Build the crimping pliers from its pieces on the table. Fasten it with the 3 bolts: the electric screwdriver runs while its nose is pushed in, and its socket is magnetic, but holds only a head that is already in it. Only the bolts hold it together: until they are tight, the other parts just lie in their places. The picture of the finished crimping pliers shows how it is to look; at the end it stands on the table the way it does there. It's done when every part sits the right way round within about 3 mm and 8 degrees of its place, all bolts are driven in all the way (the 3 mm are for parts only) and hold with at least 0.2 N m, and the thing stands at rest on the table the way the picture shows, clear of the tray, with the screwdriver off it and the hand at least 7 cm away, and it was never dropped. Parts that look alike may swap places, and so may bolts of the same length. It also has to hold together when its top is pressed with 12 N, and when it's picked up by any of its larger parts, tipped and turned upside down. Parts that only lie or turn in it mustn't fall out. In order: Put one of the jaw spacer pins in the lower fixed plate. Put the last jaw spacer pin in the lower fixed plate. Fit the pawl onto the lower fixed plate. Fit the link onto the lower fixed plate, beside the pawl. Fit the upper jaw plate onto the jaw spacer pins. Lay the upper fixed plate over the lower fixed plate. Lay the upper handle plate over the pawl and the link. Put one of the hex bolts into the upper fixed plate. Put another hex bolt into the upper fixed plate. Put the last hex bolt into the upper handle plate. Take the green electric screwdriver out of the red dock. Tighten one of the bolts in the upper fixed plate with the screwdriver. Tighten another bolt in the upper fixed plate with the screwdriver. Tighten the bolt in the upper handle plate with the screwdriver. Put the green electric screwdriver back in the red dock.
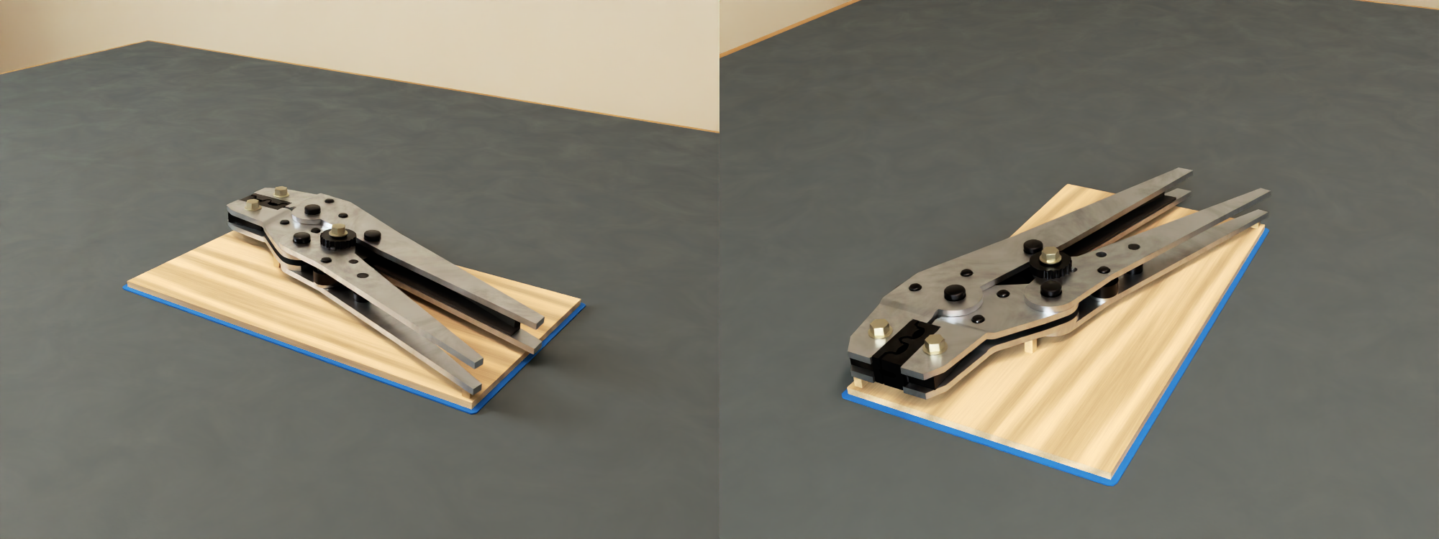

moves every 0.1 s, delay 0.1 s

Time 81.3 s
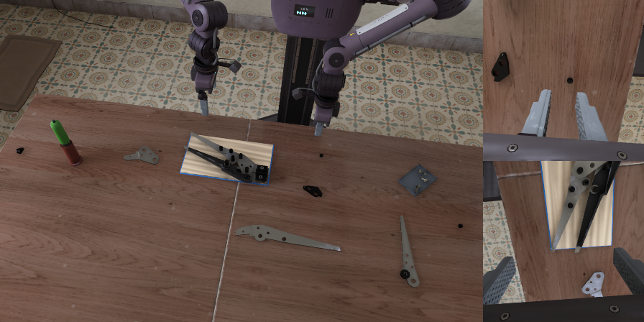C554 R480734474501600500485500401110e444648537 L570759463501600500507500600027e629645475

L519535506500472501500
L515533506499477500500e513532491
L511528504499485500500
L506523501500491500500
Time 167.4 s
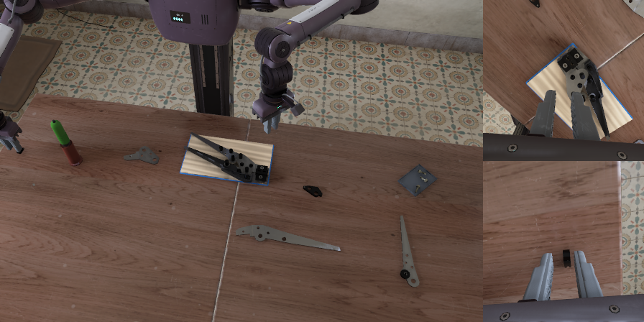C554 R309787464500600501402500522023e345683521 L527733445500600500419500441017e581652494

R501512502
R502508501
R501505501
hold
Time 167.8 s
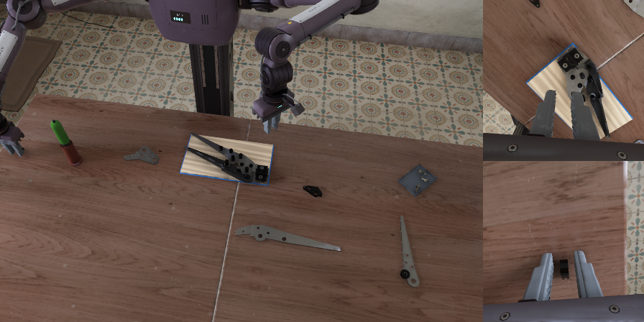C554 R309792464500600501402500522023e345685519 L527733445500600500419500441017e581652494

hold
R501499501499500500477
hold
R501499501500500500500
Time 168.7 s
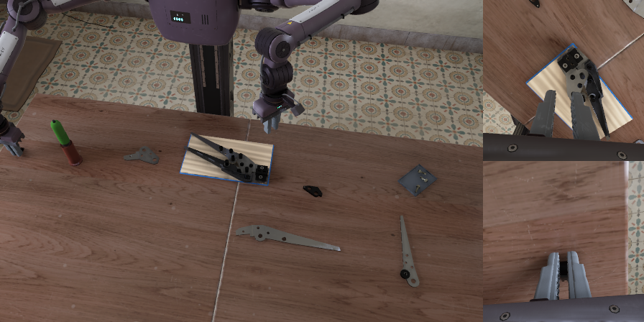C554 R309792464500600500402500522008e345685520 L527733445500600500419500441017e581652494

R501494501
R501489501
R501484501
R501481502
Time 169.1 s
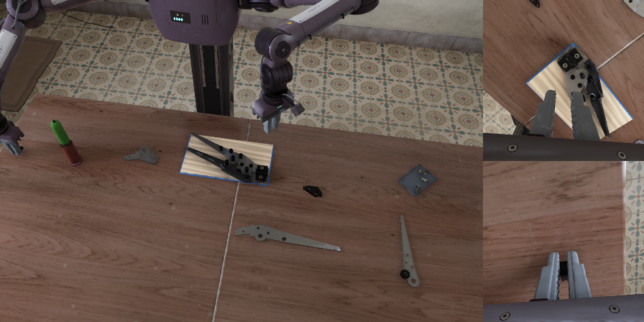C554 R309789464500600500402500522008e344683521 L527733445500600500419500441017e581652494

R501480501
R501483501
R502488501
R501493501
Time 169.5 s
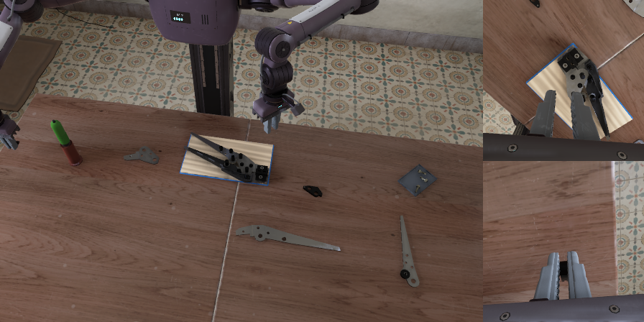C554 R309782464500600500402500522008e343680523 L527733445500600500419500441017e581652494

hold
hold
hold
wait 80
R502496501 L499500502499501501514
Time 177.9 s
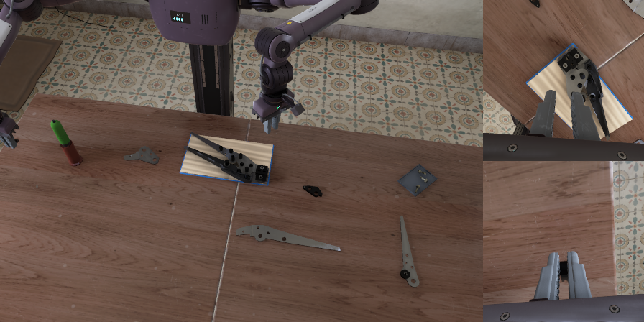C554 R309781464500600500402500522008e343680523 L527733445500600500419500441017e581652494

R504491501500499500500 L493501503498502502500
R507482501500499499500 L484503505496504502500
R511471501501498498500 L472505509493507504500
R515460500501496498500e499482504 L461505511491509505500e497499495
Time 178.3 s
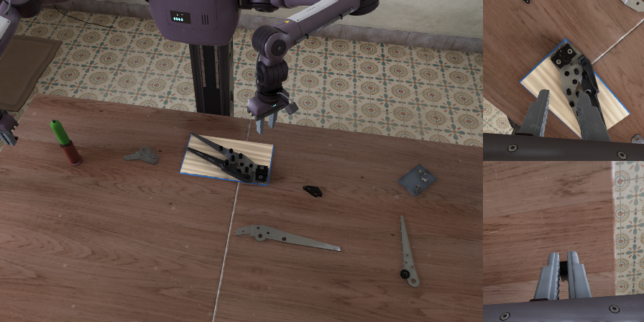C554 R311773464502600501402502520008e342677526 L519735447496600494415493447031e581653494

R517453500501496497500 L455506512489511506500
R518450500501496496500 L451507512487512507500
R519450501502495496500e502482501 L450508511486512507500e485495484
R521451501501495496500e505472498 L450509512486512506500
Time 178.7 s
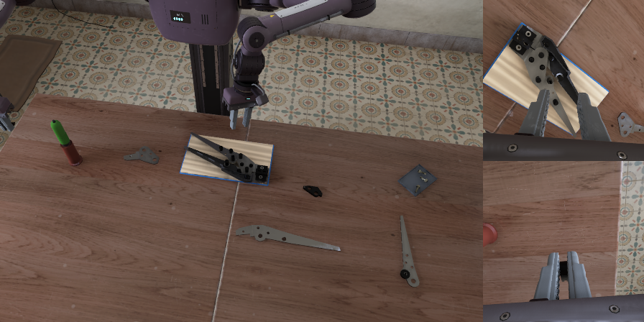C554 R319752464506600502401506513008e341668530 L497738452485596477409477466031e576651489

R524454500501495496500e508464497 L451509513485512505500
R528458500501494495500 L451508513484512505500
R535465498502492494500 L450507513484512504500
R542476496502490492500 L449508512484511503500e443496468
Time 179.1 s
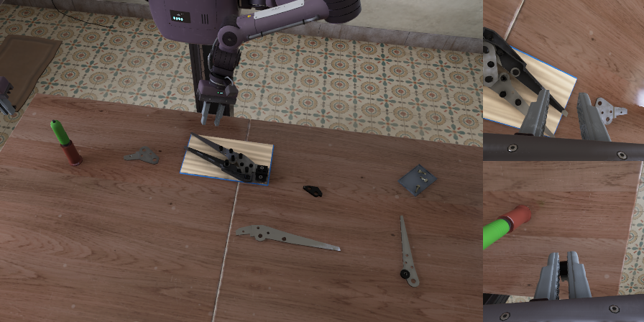C554 R331734463514599504401513503008e345654530 L475742458473587459407466489031e560649477

R550486495501488490500e509485492 L449507510484510503500
R555495495500487489500 L450507509484510503500
R557498494499487488500 L450507510483510502500
R558498494499487488500 L453508510483509501500
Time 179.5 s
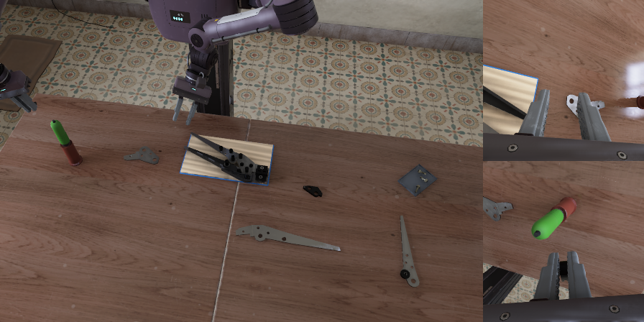C554 R354731460528596509405529485008e347651527 L452745462462574445408463513031e529649466

R558497495498486488500e505500488 L455510509485508501500e429515498
R559498495498486487500 L461511507488507501500
R558499494497487487500 L472510502491504501500
R558501493497488487500 L481509497494502501500
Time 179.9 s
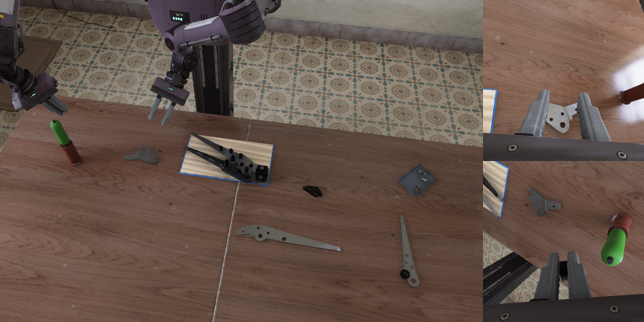C554 R378730457542590513417544465008e348652523 L435750465456563436411465528031e503656466

R558499493496488487500e506505485 L489508495
R558499493495488487500 L496505496
R556503495495489488500 L499501499
R551512497496491489500
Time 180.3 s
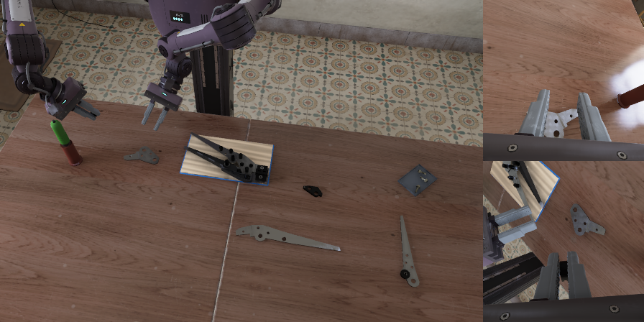C554 R403731454555582517435555448008e350655517 L431753463455561435411466530031e500659467

R543523497496492489500
R537532497496493491500
R534539498496495492500e506522482
R531541499496496493500
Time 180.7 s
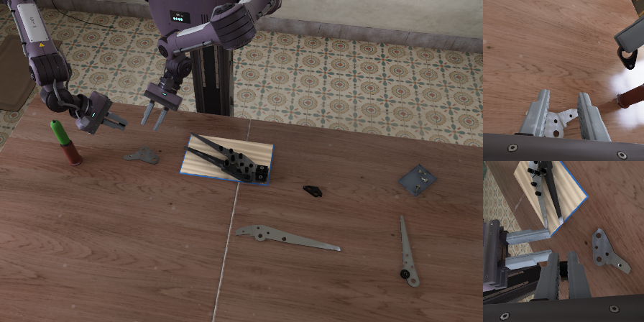C554 R420744453564574520449561439008e352664509 L431753463455561435411466530031e500658467

R526538499497497495500
R520529499497498496500
R513518500 L501499501
R508509502499500499500
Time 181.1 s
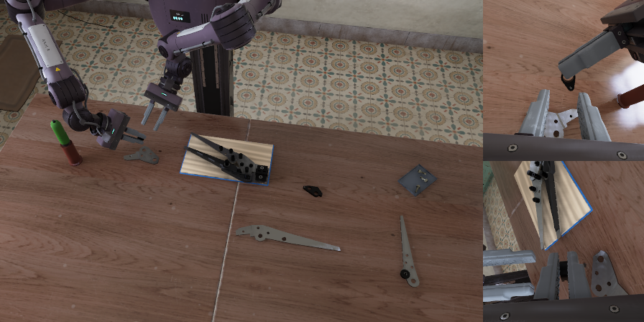C554 R429757452567571521455561435008e355672504 L431753463455561435411466530031e500658467

hold
hold
R501500501
hold
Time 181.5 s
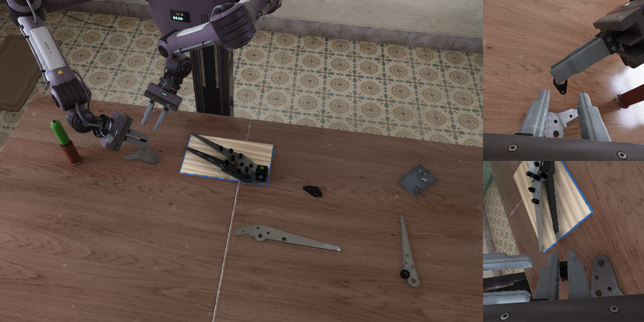C554 R429758452568571520456561435008e355672504 L431753463455561435411466530031e500658467

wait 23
L501500501
L500501499
L499504497
L498507495
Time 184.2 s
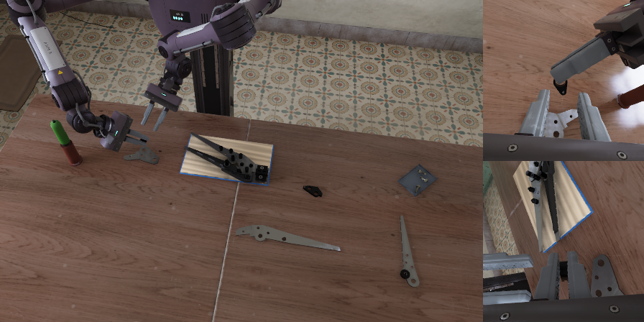C554 R429758452568571520456561435008e355672504 L431753462455561435411466530031e500658467

L497509493
L496510491
L496509491
L497507493
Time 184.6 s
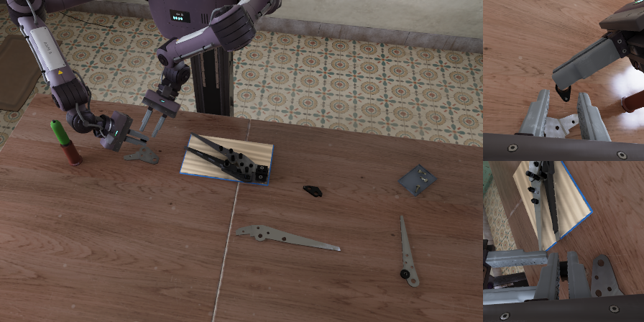C554 R429758452568571520456561435008e355672504 L429758458455561435411466530031e500660466

L497505496
R501499501 L499503498
L500501500
hold
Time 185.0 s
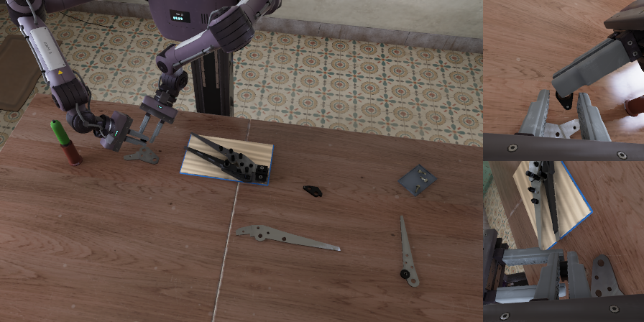C554 R429758452568571520456561435008e355672504 L428760456455561435411466530031e499660467

hold
L501499501500500500469
hold
hold
hold
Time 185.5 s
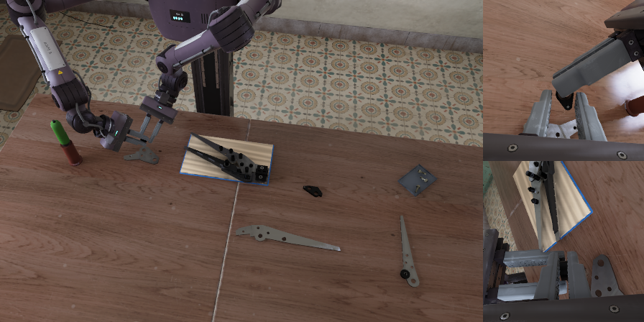C554 R429758452568571520456561435008e355672504 L427760456455561435411466530019e499660467

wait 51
R501499501500500500514
R502499501500500500509
R502499502
hold
hold
hold
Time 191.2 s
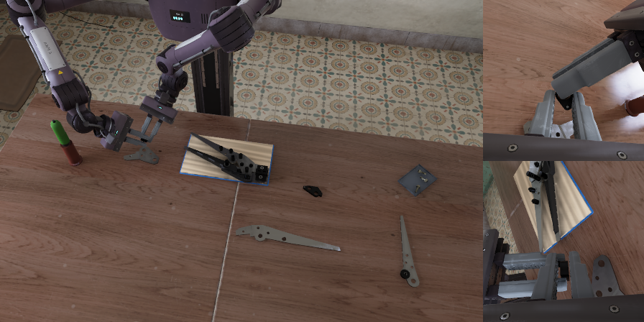C554 R430758453568571520456561435017e355673504 L427760456455561435411466530019e499660467

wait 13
R500498501
R498496500 L501500501
R495492499
R490488497
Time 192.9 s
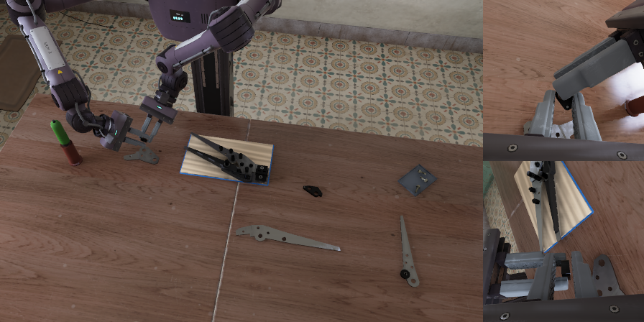C554 R429757452568571520456561435017e355672505 L427761456455561435411466530019e499660467

R485484497500500501500
R480481499499500503500
R476480502498500506500 L503500502501499501500
R471480507497500511500e496476513 L508501503504497501500
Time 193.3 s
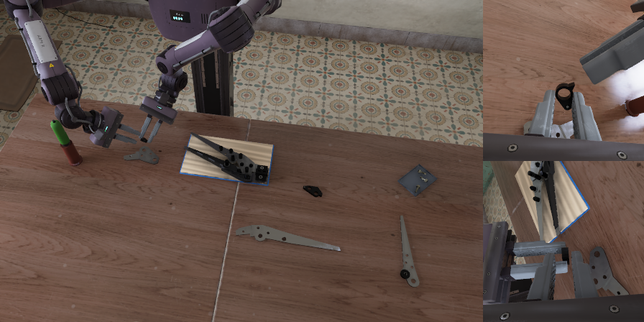C554 R421750451566573519453559434017e352666509 L427761456455561435411466529019e499660466

R466481512495500517500 L516503504509494503500e516499496
R462481516493500522500e492481520 L527506505514490505500
R459482519493500525500 L536507506519485505500
R457483520493499526500 L542508508523481505500
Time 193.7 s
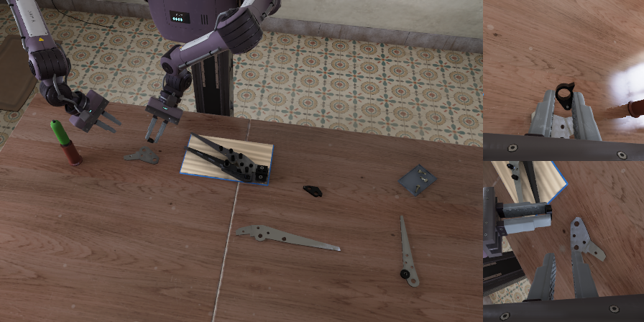C554 R404742457543589512440539430017e348657519 L436763457459569441410457512019e511660463

R459483518493499526500e499480519 L545508508524479505500e551503496
R464485517494500523500 L545507508524477504500
R471488515495500518500 L545505508523476503500
R480491510497500513500e501491506 L546503507522475501500e544499506
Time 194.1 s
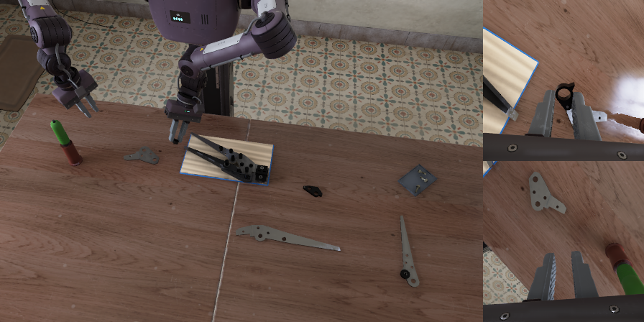C554 R387735464510599502431509428017e347651528 L456766460471586458417455466019e533662463

R489494505498500508500 L547503507521474499500
L548506507520473498500
L547509509519473497500e531504509
L546512509518473495500
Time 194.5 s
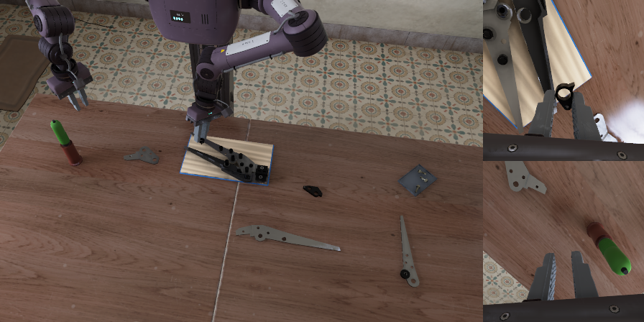C554 R383733466500600500431500428017e347649529 L476769463485597479440474424019e550662467

L541515507515475494500
L534518506512479494500
L524518505508486495500e509518502
L514518503504492497500
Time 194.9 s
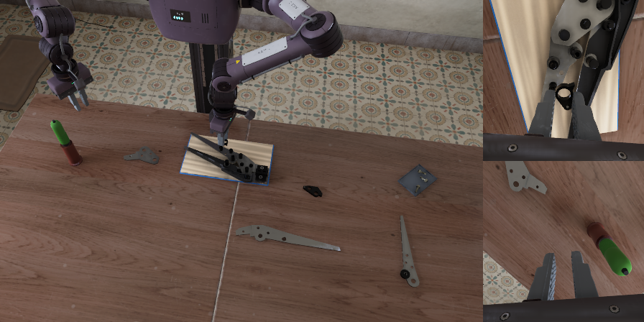C554 R383733466500600500431500428017e347649529 L493776466498600497469496405019e557668469

L507515502502496499500
L503509501
R500499502 L501505501
hold
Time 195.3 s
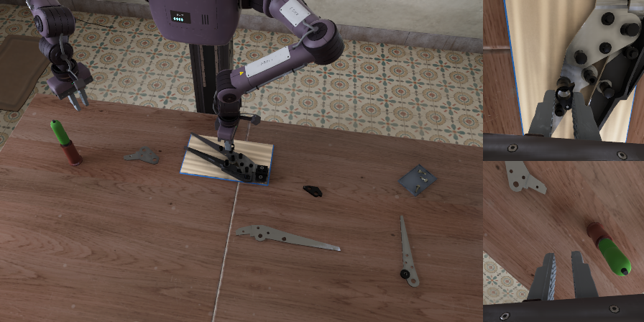C554 R383733466500600500431500428017e347650529 L495782466499600500474500403019e557672469

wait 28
L501500501
hold
L500501501500500499500
L499503501
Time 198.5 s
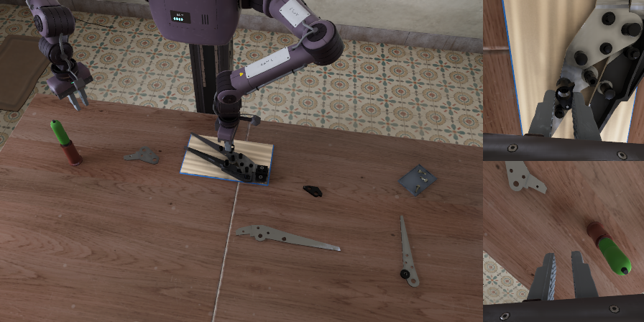C554 R383733466500600500431500428017e347650529 L495782466500600500474500403019e557672468

L499504502
L499504502
L500504501499500499500
L501504501
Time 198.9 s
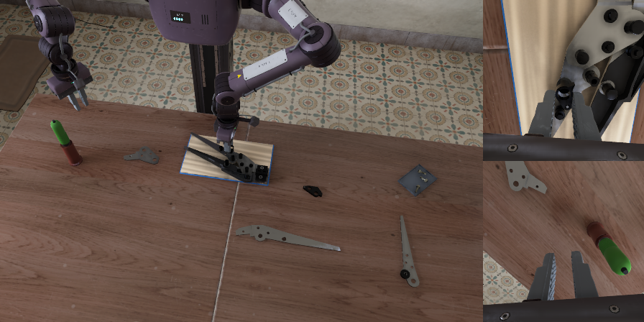C554 R383733466500600500431500428017e347650529 L494784467501600500474500403019e555673467

L501503501500500500500
L500503501
hold
L500501500
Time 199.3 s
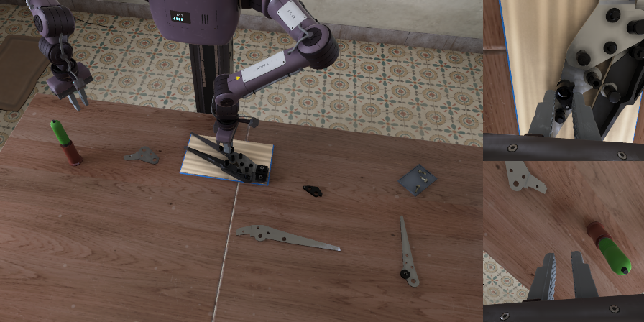C554 R383733466500600500431500428017e347650529 L494786467501600499474500403019e555674467

hold
L501501502
L501501502
L500502502
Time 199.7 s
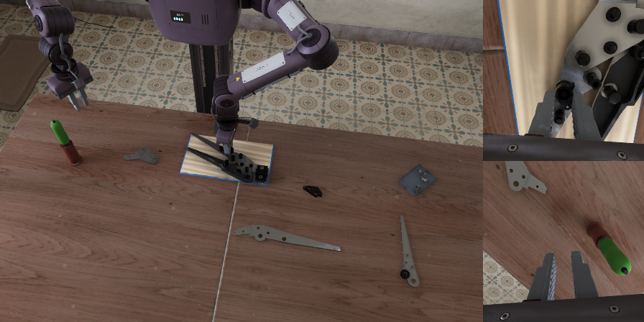C554 R383733466500600500431500428017e347650529 L494786467501600499474499403019e554674467

L500503502
L500503502
L500503502
L500503502
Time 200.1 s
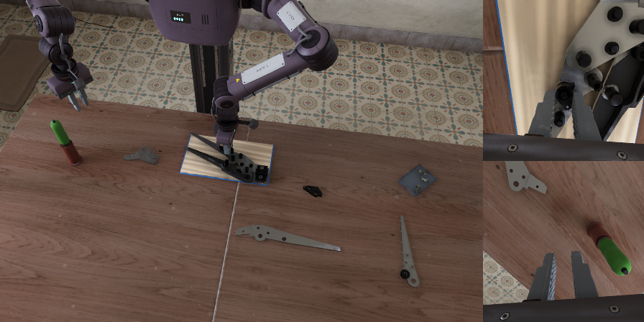C554 R383733466500600500431500428017e347650529 L494787467501600499474499403019e554675467

L500503502
L500503502
L500503502
L500499501
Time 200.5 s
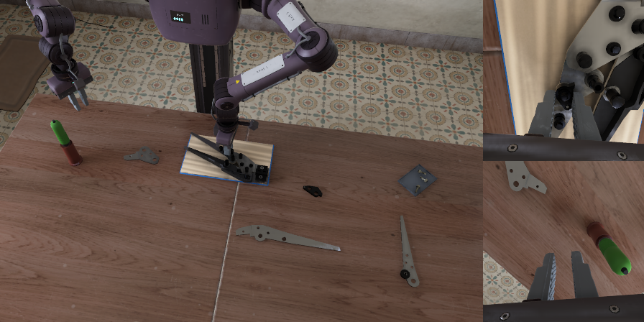C554 R383733466500600500431500428017e347650529 L494788467501600499474499403019e554676467

hold
hold
hold
hold
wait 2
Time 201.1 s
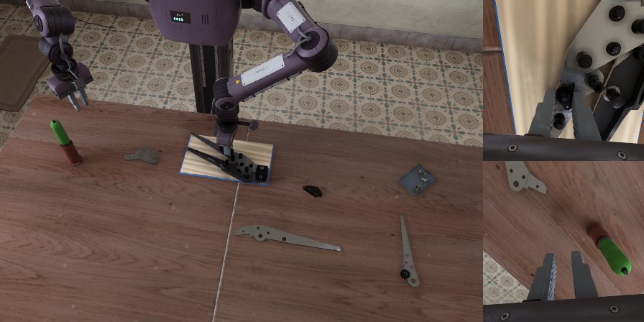C554 R383733466500600500431500428017e347650530 L494788467501600499474500403019e554676467

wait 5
L500500502500500500515
L500500502500500500505
hold
L500499501
L500496500
L501491501
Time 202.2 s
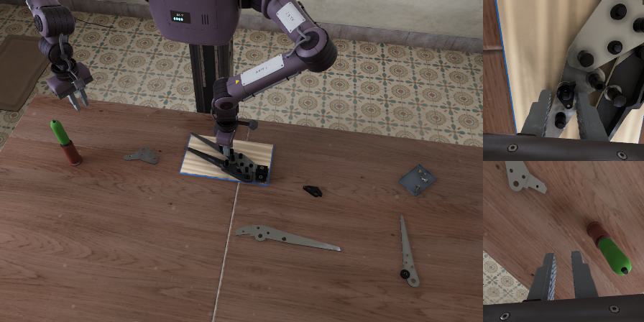C554 R383733466500600500431500428017e347650529 L494788467501600499474500403024e554676467

L501486502
L502482502
L502480501
L501482500
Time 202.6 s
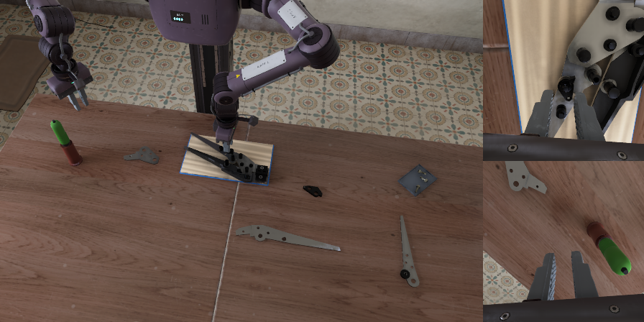C554 R383733466500600500431500428017e347650529 L494782467501600499474500403024e556672468

L501487500
L500493500
hold
L500499501
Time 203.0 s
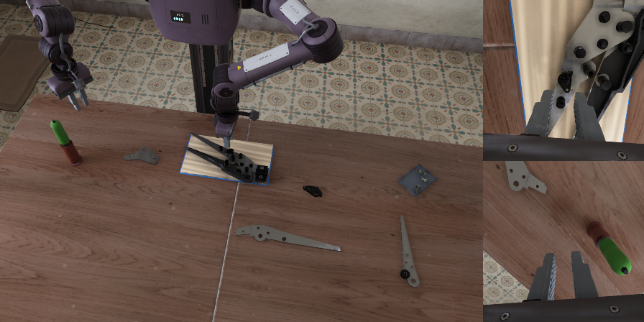C554 R383733466500600500431500428017e347650529 L494777467501600499474500403024e557670469

hold
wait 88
L501499500500500500524
L505498499500501500500
L510495497
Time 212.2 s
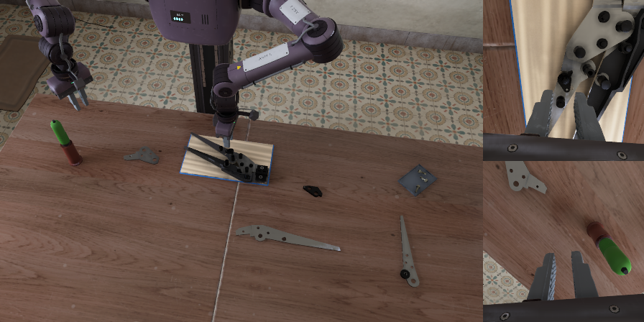C554 R383733466500600500431500428017e347650529 L496776466501600500473500404024e558670469

L520490493500503501500
L530485488500505501500
L538482484500506500500
L543481480500507500500e534498528
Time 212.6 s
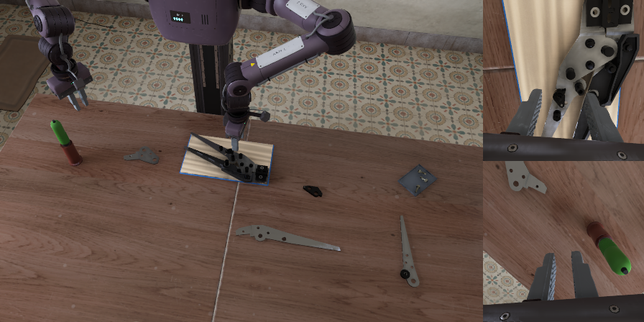C554 R383733466500600500431500428017e347650529 L507771461501600499467500406048e570667477

L545485479500508500500
L546492479500508500500
L547497479500508500500
L547499477500508500500
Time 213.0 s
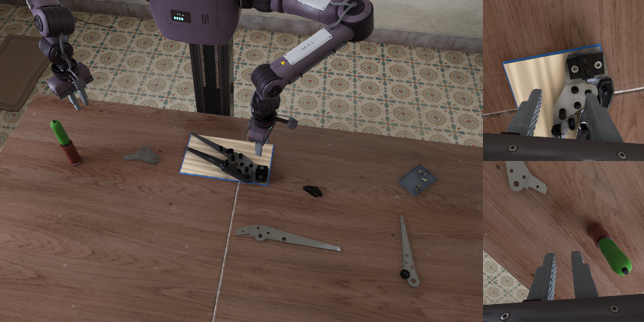C554 R383733466500600500431500428017e347649529 L528766451500600500456500410048e583668490

L547501476500508500500
L548502476500509500500
L550506475499509500500
L551510476499508500500
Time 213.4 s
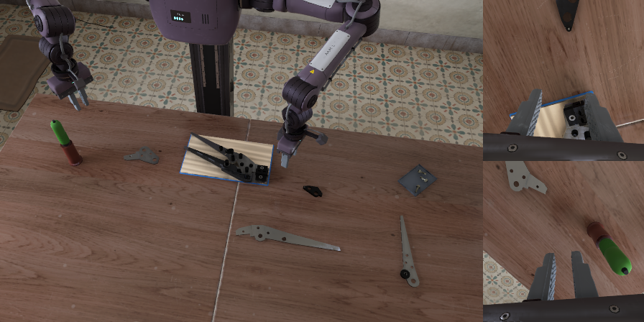C554 R383733466500600500431500428017e347649529 L549768439499600500444500417048e587670496

L546514478500507499500
L538516480500506499500e496510492
L526517486499505500500
L516516492499503500500
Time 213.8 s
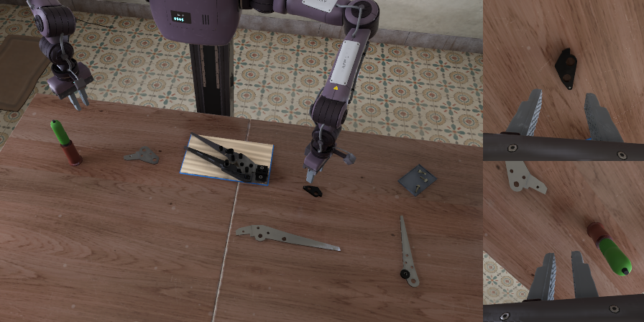C554 R383733466500600500431500428017e347650530 L566776430499600500437500422048e587674495

L507512497
L502509501
L500505501
hold
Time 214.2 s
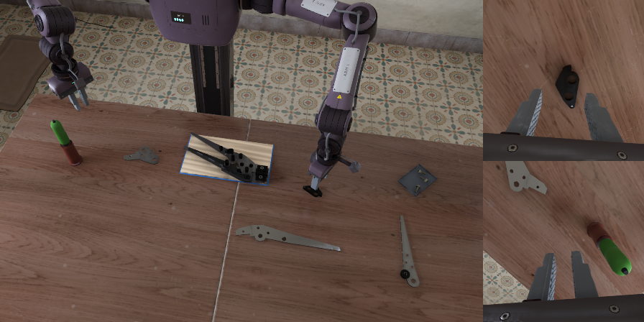C554 R383733466500600500431500428017e347650530 L569780429500600500436500423048e586675493

hold
L499499501500501500500
hold
hold
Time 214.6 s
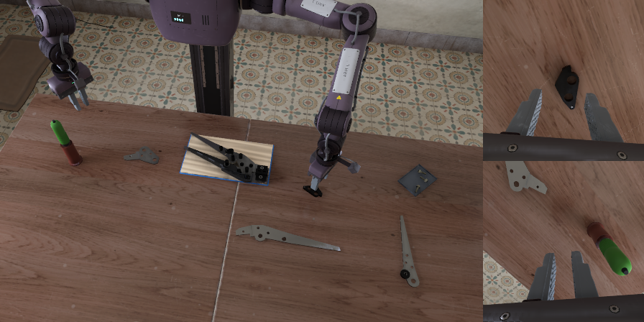C554 R383733466500600500431500428017e347650530 L568780429500600500435500424048e586675493

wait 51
L500500501
L499505502
L498511502
L498516501500501500500
L497520501
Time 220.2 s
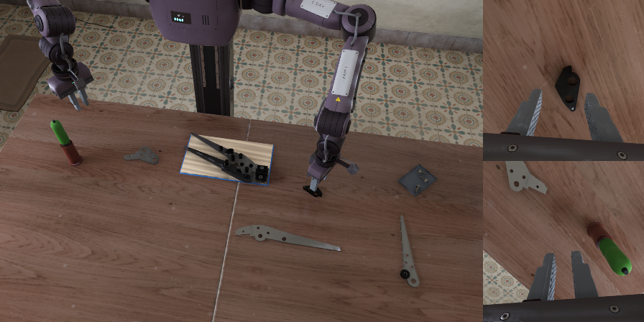C554 R383733466500600500431500428017e347650530 L568784429500600500435500424048e585677491

L496520500499501500500
L497517501
L498511501
L499505501
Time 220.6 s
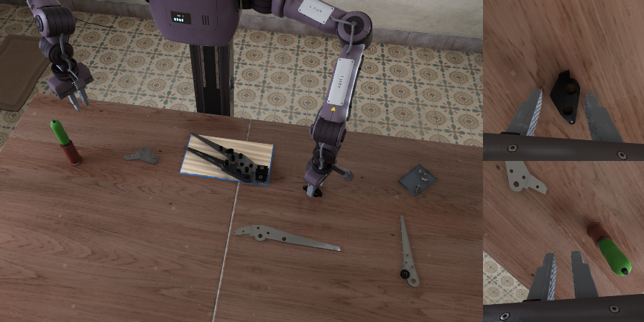C554 R383733466500600500431500428017e347650530 L567792429500600500434500425048e583680489

L499501501
L500500501
L500500501
L500499501500500500460
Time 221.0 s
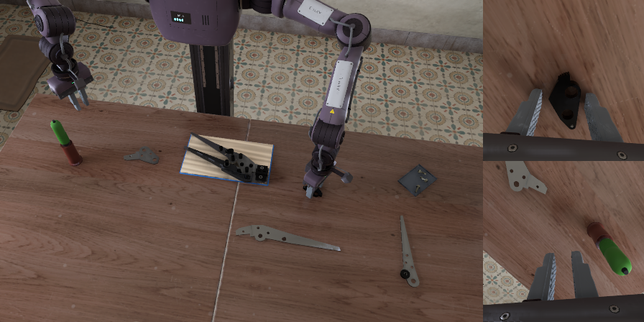C554 R383733466500600500431500428017e347650530 L567794429500600499434499425048e583680489

L500499501500500500460
L499499501500500500460
L499499501500500500460
L500499502500500500490
